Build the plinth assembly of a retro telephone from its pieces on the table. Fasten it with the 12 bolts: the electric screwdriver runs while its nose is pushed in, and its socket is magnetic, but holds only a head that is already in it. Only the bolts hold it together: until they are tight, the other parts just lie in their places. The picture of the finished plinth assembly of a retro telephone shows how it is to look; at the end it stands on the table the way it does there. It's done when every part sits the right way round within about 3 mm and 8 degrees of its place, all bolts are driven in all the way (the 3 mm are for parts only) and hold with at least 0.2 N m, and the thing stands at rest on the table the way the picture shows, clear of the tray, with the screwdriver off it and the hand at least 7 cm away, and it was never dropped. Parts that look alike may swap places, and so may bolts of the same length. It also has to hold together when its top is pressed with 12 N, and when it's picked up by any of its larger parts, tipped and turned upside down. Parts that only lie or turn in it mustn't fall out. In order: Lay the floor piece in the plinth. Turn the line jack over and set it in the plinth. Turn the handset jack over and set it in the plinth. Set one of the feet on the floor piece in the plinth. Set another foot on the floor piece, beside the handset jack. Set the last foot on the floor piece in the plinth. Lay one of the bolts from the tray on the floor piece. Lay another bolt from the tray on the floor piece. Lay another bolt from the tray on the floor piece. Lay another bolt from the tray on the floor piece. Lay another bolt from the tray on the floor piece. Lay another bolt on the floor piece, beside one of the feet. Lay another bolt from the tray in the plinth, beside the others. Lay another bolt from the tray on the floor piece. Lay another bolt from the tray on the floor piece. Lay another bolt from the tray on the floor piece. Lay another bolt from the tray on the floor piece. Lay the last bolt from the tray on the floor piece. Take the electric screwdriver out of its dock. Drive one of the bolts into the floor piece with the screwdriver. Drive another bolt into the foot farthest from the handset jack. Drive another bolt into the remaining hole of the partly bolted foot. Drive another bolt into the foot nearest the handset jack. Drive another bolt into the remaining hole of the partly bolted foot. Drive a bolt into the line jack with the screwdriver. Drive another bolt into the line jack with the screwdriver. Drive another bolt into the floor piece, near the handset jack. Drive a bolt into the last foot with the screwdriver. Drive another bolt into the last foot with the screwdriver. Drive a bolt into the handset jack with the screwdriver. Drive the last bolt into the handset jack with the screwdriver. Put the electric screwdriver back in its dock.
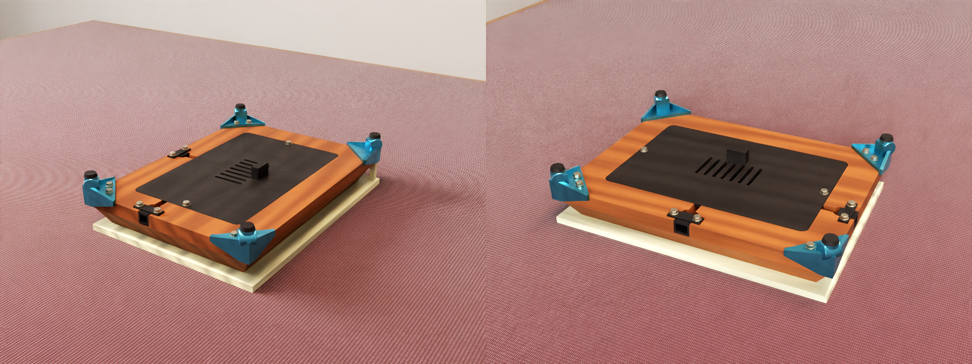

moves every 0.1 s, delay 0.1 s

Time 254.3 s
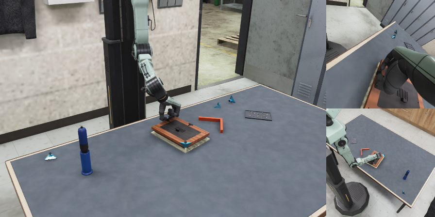C525 R509689624497600499576503564007t522536629i524572630m508553578r487551569e473613682

hold
Rt500504498i501496499
hold
hold
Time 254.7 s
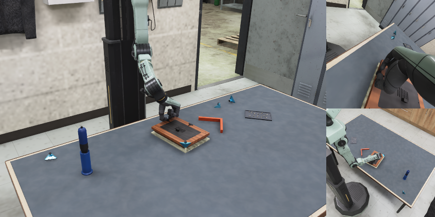C525 R509689624499600500576501565004t523539629i524571630m508553578r487551569e473613681

Rt500503499
Ri500496498
hold
hold
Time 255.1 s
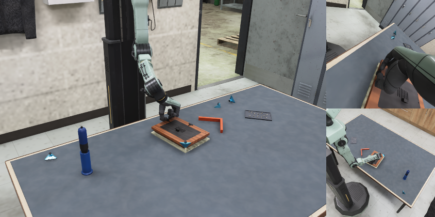C525 R509689624499600500576501565004t522539629i524571631m508553578r487551569e473613681

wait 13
R500500499500500499500
R500500499500500498500
R500501500500500498500
R500501500500500498500
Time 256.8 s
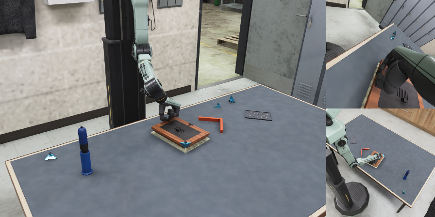C525 R510689624500600500576500565004t522539629i524571631m508553578r487551569e473613681

R499500500500500498500
R500500501500500498500
hold
R500501500500500498500
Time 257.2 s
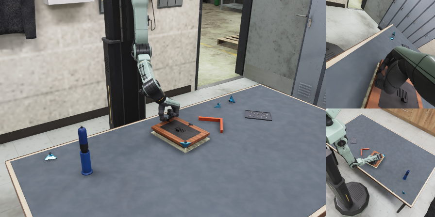C525 R510689624503600500576497564004t522539629i524571631m508553578r487551569e473613681

hold
R500501500500501498500
hold
R500501500500500499500
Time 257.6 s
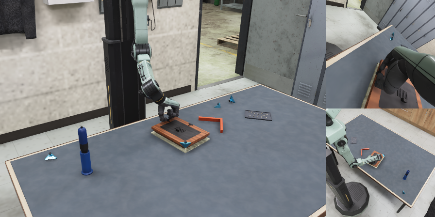C525 R510690624506600500577495564004t522539629i524571630m508553578r487551569e472613682

hold
R501501499
hold
hold
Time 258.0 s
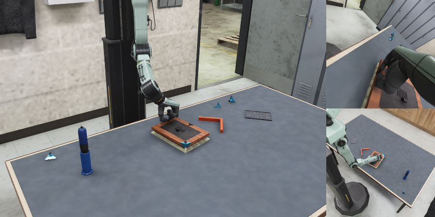C525 R510690624507600500577495564004t522539629i524571630m508553578r487551569e472613681

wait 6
Rt500502499i500498499
Rt500501500i500499500
Rt500499500i500501500
hold
Rt500498500i500502500
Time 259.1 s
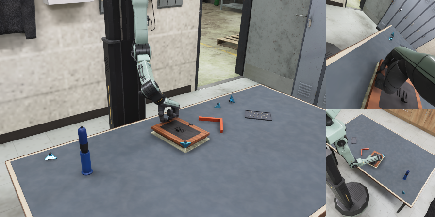C525 R510690624507600500577495564004t522539629i524571631m508553578r487551569e472613681

Rt500498500i500502500
Rt500494500i499506500
Rt500490501i498512500m500499505r500499505
Rt500487502i498513500m500500507r500499506
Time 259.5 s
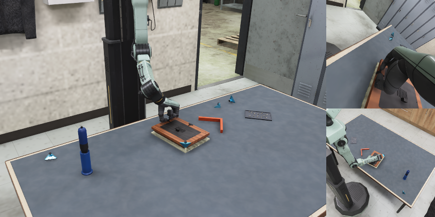C525 R510690624507600500577495564008t522536628i524573630m508553578r487551569e472613681

Rt500492500i499507500m500500507r500498507
Rt500495500i500501500m500500506r500499505
Rt500498500i500498500m500500505r500499504
Rt500499500
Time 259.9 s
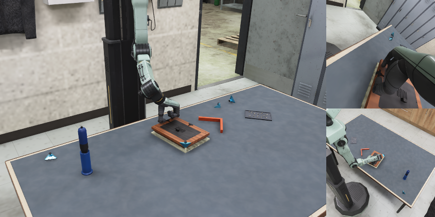C525 R510690624507600500577495564024t522525629i522585630m508552586r487548577e472613681

Rt500501500
hold
Rt500502500
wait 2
R500499500t500501500
R500495500
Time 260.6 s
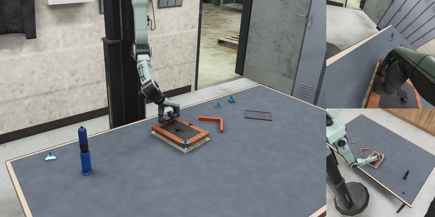C525 R510690624507600500577495564022t522527628i523583630m508553589r487548579e472613681

R499490500t500501500
R499485500t500502500
R500483500
R500484501
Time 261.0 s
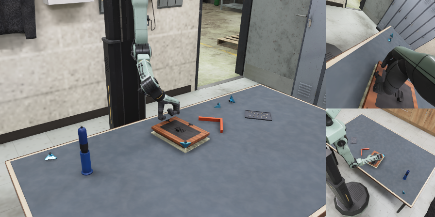C525 R510685623507600500577495564020t522529628i523583630m508553589r487548579e472613682

R500488501
R500494500
hold
hold
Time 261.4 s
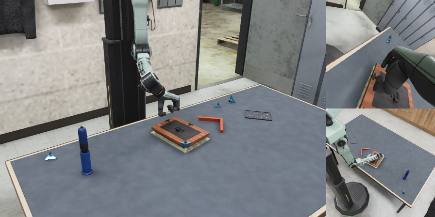C525 R510681624507600500577495564019t522529628i523583630m508553589r487548579e472613683

hold
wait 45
R500495500
R500488500
R500483500
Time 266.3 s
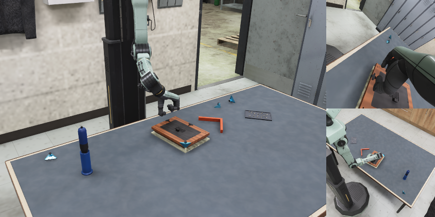C525 R510679624507600500577495564019t522529628i523583630m508553589r487548579e472613683

R500482500
R500488500
hold
hold
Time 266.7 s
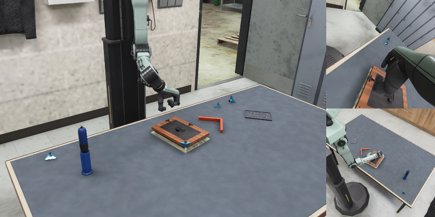C525 R510673624507600500577495564019t522529628i523583630m508553589r487548579e472613684

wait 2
Rt500500501i500500501
Rt500496507i498506509
Rt500483517i497520518
Rt501469518i497534516
Rt501465510i500528507
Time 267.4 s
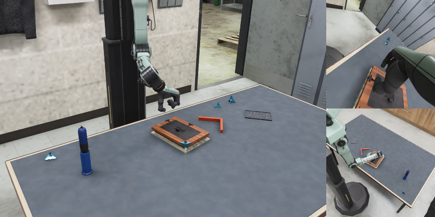C525 R510673624507600500577495564031t522523638i520593642m508553589r487548579e472613684

Rt498477502i500518499
Rt497490499i501507498
Rt497496499
Ri500501500
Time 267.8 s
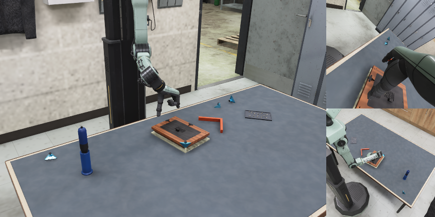C525 R510673624507600500577495564080t521489648i519624649m508553589r487548579e472613684

hold
R502500501500499500500t500507501i500490502
R509501507498495500500t500510501i500488502
R517502514497490501500t500512501i500490501
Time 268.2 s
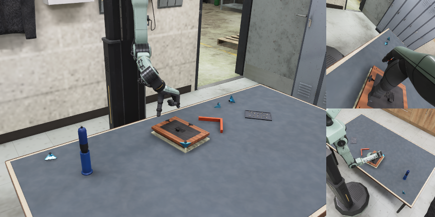C525 R510673624507600500576495564079t520489648i520622649m508553589r487548579e472613684

R524503522496485501500t500511500i500493500
R527502525495483500500t500511500i500492500
R528502526495483500500t500510500i500490500
R529502525495483500500t500510500i500490500
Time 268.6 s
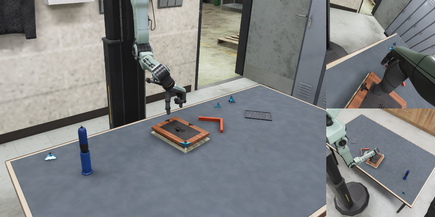C525 R519674632506600495562500579057t520504649i520608650m508553589r487548579e473613688

R529502525495483500500t500511500i500490500
R529502525495482500500t500510500i500490500
R528502525495482500500t500510500i500489500
R528502525496483500500t500509500i500489500
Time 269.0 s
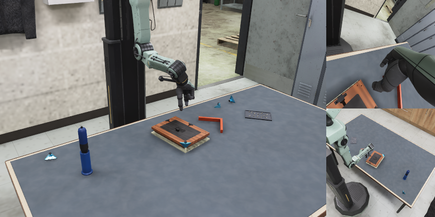C525 R532675642507599488538509592037t520518649i520595650m508553589r487548579e475614690

R527502526496483500500t500509500i501489500
R527502527495482499500t500510500i500494500
R528502526495482499500t500500499
R528502525496483500500t500502499i500494499m500500499r500500499
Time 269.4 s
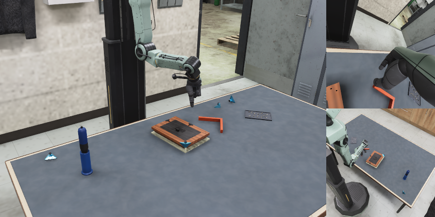C525 R544676654510598482512517598019t520529649i520582650m508553589r487548579e477613691

R529502525496483500500t500504499i501490498m500500496r500500497
R528502525495483500500r500500496
R528501526495483500500m500500496r500500496
R528501526496483500500t500503500i500499500m500500496r500500497
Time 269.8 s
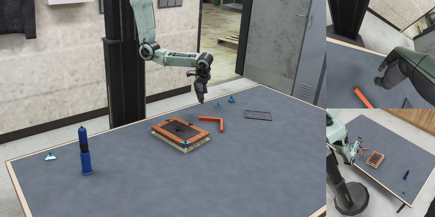C525 R557677664514596477486525596011t520533648i521573649m508553586r487548576e484613690

R528501525496482500500m500500496r500500497
R526502525496482501500t500499501i499507502m499500500r500500499
R526502525495483501500m499500508r500500506
R527503524495483500500i499505501
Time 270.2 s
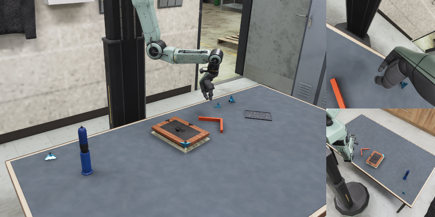C525 R570678675519595475461531587009t520535648i521574649m508553582r487548573e494611691

R528503524496483500500m500499504
R527502523496484500500m500500501
R522501519497487500500r500500501
R515501513498491500500
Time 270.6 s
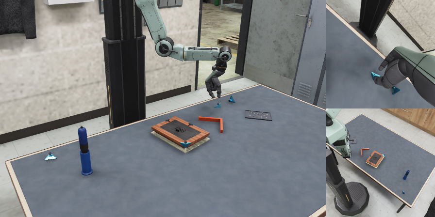C525 R582679686525593473440537571013t520533649i520579650m508552589r487548579e506607694

R507500506499495500500
hold
hold
hold
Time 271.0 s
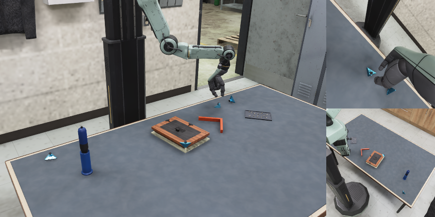C525 R587679689527592473434538564013t520533649i520579650m508552590r487548580e510606695

hold
hold
hold
hold
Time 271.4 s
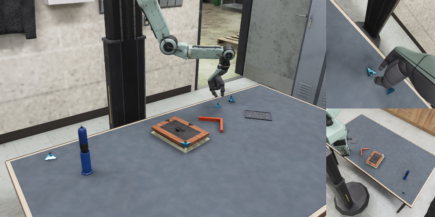C525 R587679689528592474434538565013t520533649i520579650m508552590r487548580e510606695

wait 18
R500501500
R499508496500499500500
R498516493499498499500
R497519491499498499500
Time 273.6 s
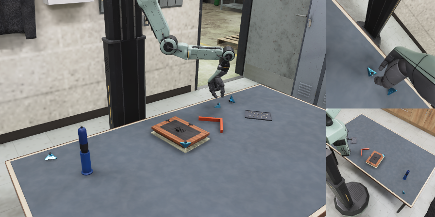C525 R586682688528592474433538564013t520533649i520579650m508552590r487548580e510606695

R497517491
R499513494500499500500
R501510498
R502508499
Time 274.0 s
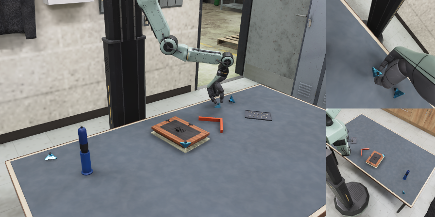C525 R586689685529592474432539562013t520533649i520579650m508552590r487548580e510605694

R501507499
hold
hold
R500500500
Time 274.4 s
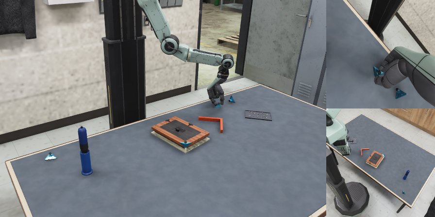C525 R586691685529592474432539562013t520533649i520579650m508552590r487548580e512605694

hold
hold
Rt500503500i501496500
Rt500505500i501494500
Rt500505500i501494500
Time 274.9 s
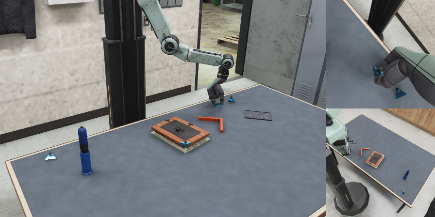C525 R586691685529592474432539562011t520535649i521577650m508552590r487548580e512605694

Rt499505500i500494500
Rt500504500i500499500
Rt500502500
Rt500503499i500495499m500500499r500500499
Rt500507498i501491498m500500496r500500497
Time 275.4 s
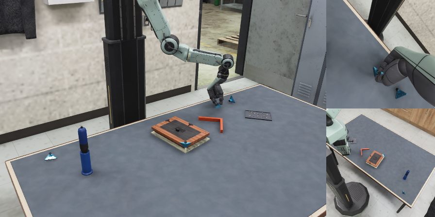C525 R586691685529592474432539562003t520540649i521572651m508552590r487548580e512605694

Rr500500496
Rt501508498i501492498m500500496r500500496
Rm500500496r500500496
Rm500500496r500500497
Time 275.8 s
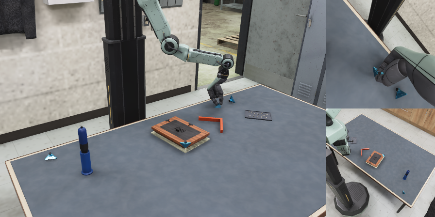C525 R586691685529592474432539562001t519541649i522569650m508552586r487548576e512605694

Rm500500496r500501497
Rm500500496r500501497
Rm500500496r500501497
R500497500m500500497r500501497
